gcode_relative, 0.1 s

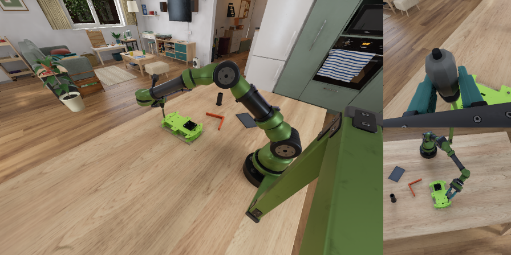R 592 87 199, 54 -68 -49, -78 -63 1, 36. Camera 37 439 553, 50 -54 -67, -73 -68 0

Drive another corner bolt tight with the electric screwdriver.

G91 G1 X-1.0 Y2.4 Z-1.5 A0.0 B0.0 C0.0 S0.0
